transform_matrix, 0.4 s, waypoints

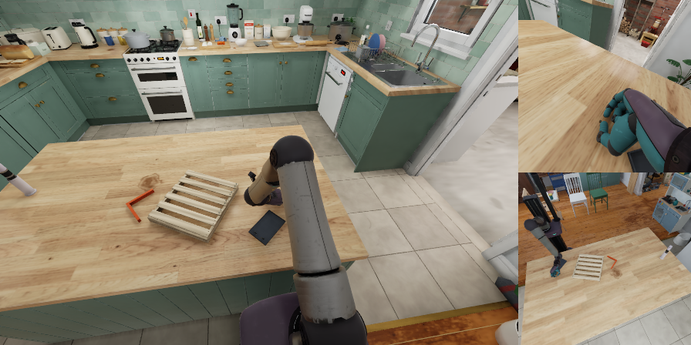R 624 3 6, 37 5 -93, 21 -98 3, 1, tips 17 35 106, 18 59 108, 6 43 74, -10 40 66, -21 39 59. Base. Camera 24 144 808, 70 -9 -71, -13 -99 0
matrix: 0.904 0.208 0.373 0.624 0.204 -0.978 0.050 0.003 0.376 0.030 -0.926 0.006; gripper: 0.001; thumb: 0.017 0.035 0.106; index: 0.018 0.059 0.108; middle: 0.006 0.043 0.074; ring: -0.010 0.040 0.066; little: -0.021 0.039 0.059
base: 0.000 0.000 0.000

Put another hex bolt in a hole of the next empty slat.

matrix: 0.906 0.198 0.374 0.631 0.195 -0.980 0.048 0.005 0.376 0.029 -0.926 -0.002; index: 0.018 0.060 0.108
